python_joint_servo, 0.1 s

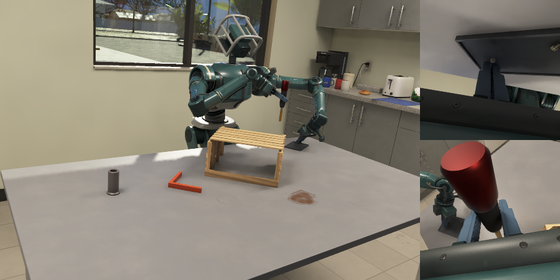R joints 70 32 -51 120 -119 68 27, 478 8 300, 54 68 -49, 78 -62 0, 29. L joints 96 47 -124 90 -62 91 34, 356 290 20, -62 1 -79, -1 -100 -1, 2. Torso joints 307. Base. Camera 1801 -1319 589, -79 54 -28, 54 84 8
right.servo_j([1.221, 0.563, -0.886, 2.098, -2.084, 1.188, 0.472])
right.gripper.move(0.029)
left.servo_j([1.670, 0.814, -2.171, 1.571, -1.079, 1.581, 0.601])
left.gripper.move(0.002)
torso.move(0.307)
base.move(0.000, 0.000, 0.000)

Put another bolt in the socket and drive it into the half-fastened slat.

right.servo_j([1.221, 0.564, -0.885, 2.099, -2.084, 1.189, 0.473])
right.gripper.move(0.000)
left.gripper.move(0.008)
